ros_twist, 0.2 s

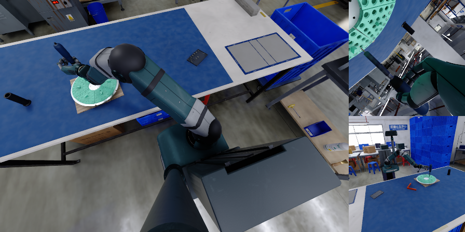R 665 524 197, 99 11 -5, -11 99 0, 24, tips 16 28 124, 21 67 125, 4 67 125. Base. Camera -7 155 676, 34 -12 -93, -33 -95 0

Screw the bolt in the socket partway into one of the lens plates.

twist: {linear: {x: 0.002, y: 0.013, z: -0.070}, angular: {x: -0.01, y: -0.03, z: 0.01}}
gripper: {position: 0.009}
thumb: {thumb_x: 0.000, thumb_y: 0.000, thumb_z: 0.000}
index: {index_x: 0.000, index_y: 0.000, index_z: 0.000}
middle: {middle_x: 0.000, middle_y: 0.000, middle_z: 0.000}
cmd_vel: {linear: {x: 0.000, y: 0.000}, angular: {z: 0.00}}
